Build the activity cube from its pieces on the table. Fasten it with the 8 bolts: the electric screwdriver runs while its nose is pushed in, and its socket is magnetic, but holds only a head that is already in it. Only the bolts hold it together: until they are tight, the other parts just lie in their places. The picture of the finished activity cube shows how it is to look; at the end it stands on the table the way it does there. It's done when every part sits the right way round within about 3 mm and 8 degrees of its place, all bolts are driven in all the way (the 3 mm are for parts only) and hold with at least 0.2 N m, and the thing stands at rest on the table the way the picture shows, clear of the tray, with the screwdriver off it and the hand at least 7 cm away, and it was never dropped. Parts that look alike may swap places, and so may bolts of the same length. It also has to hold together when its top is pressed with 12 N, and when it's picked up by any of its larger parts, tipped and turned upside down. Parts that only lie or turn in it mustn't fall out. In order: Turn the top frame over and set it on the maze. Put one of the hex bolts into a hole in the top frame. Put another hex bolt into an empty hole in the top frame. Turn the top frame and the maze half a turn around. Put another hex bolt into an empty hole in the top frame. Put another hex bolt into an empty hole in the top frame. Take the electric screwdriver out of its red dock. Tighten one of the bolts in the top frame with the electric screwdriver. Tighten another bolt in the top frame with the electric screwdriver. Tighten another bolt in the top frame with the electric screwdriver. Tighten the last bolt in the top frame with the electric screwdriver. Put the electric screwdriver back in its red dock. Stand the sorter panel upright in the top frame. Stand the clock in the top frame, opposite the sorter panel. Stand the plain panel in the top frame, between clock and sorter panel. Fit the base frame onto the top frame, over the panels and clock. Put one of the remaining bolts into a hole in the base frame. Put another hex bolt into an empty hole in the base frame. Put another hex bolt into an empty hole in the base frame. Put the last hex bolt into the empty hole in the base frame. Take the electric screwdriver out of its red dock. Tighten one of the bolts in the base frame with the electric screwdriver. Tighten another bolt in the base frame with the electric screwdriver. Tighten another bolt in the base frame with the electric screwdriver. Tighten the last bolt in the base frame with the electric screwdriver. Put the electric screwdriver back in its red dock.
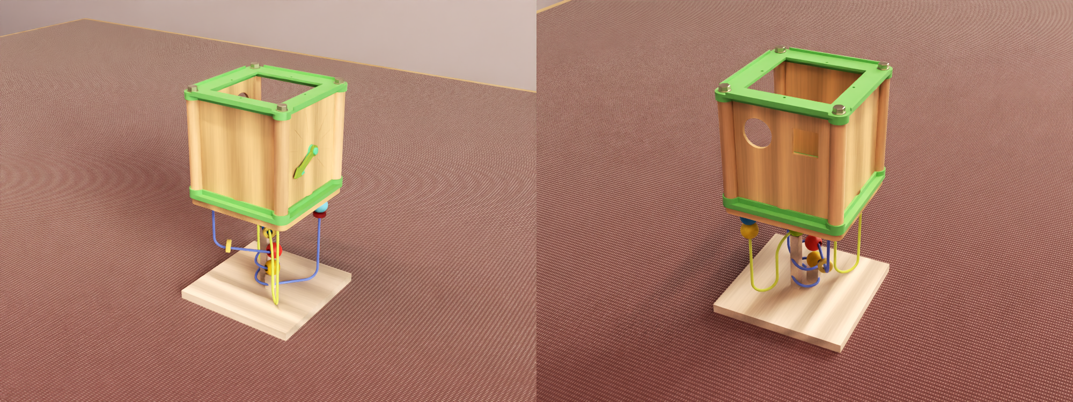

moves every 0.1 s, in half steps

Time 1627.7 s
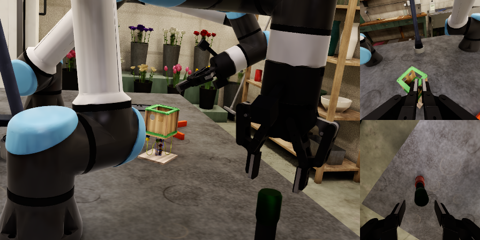C515 R541556388500600500416500554059 L509558555416547474476511596006

L523500417510488527500
L509510432507490521500
L488522452505494513500
R500500500 L472532470
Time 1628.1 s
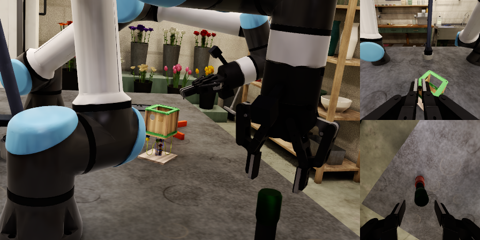C515 R541556388500600500416500554059 L510560540411536471469500595006

L465532482501498502500
L467528489
L476518493
L486512494
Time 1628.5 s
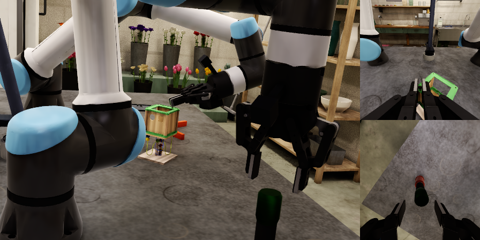C515 R541556388500600500416500554059 L503566537411535471468499595006

L493506495
hold
L500500500
hold
hold
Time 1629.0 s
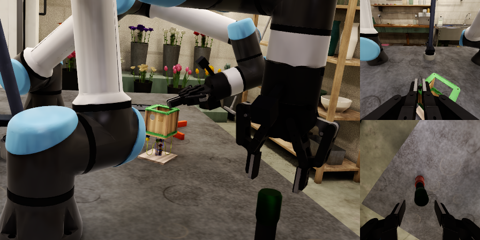C515 R541556388500600500416500554059 L502566536411535471468500595006

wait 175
L499502498
L496506497
L495508496
L495508496
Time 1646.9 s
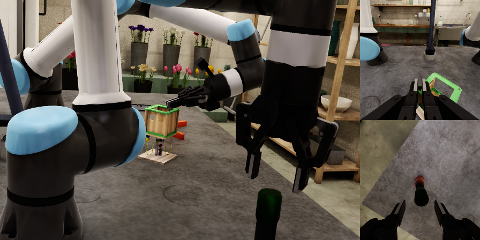C515 R541556388500600500416500554059 L502567536411535471468500595006

L495506496
hold
L499500498
hold
hold
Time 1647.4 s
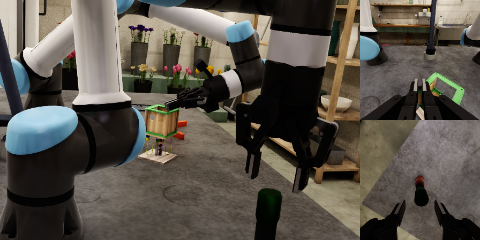C515 R541556388500600500416500554059 L501568535411535471468500595006

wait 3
L500502500500496500500
L500502500497494499500
L500502500
L500502500
